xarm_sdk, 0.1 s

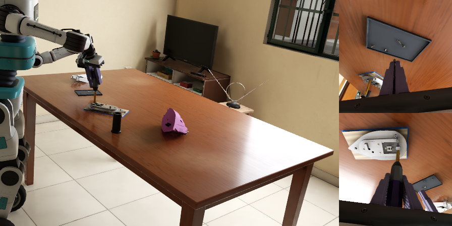R 455 36 149, 28 38 -88, -80 60 0, 29. L 445 272 56, 24 -56 -79, 75 63 -21, 2. Base. Camera 335 -2084 726, 24 92 -32, 97 -21 12
right.set_servo_cartesian([455.5, 35.5, 149.2, 179.9, 27.9, -126.8])
right.set_gripper_position(192)
left.set_servo_cartesian([444.9, 272.4, 56.1, -164.9, 34.6, 138.7])
left.set_gripper_position(11)
base.move(0.0, 0.0, 0.0)

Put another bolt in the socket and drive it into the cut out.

right.set_servo_cartesian([454.7, 34.6, 144.5, 179.8, 27.1, -126.8])
right.set_gripper_position(126)
left.set_servo_cartesian([419.8, 276.6, 64.3, -146.6, 39.5, 148.7])
left.set_gripper_position(1)
base.move(-0.1, 0.0, 0.0)
